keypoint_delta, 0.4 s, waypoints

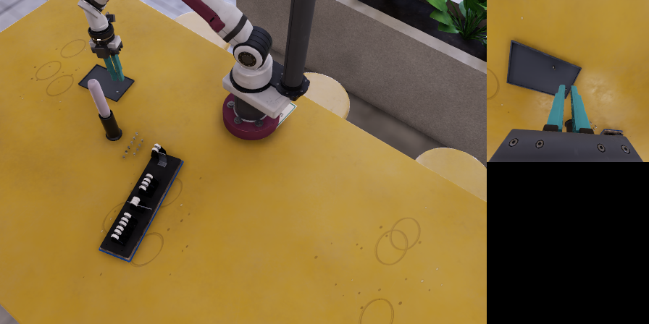R -380 1063 949, 7 99 -15, 98 -10 -17, 11. Camera 1875, 0 85 52, 100 0 0

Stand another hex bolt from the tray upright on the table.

R486513506483501516484507530
